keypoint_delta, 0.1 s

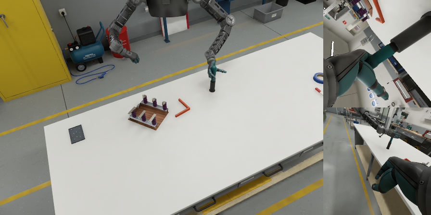R -312 1171 1693, 12 95 29, 95 -2 -32, 8, tips 15 31 124, 16 64 126, 6 44 74, -10 40 66. L 333 1160 1424, 63 5 -77, 77 -5 63, 96, tips 15 12 123, 21 -105 124, 4 -106 125, -13 -107 122. Base. Camera 1340, -6 71 70, 100 8 0

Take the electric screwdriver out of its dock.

Rt500500500m500500500r500500500 L500500500t501497501i500509503m500502500
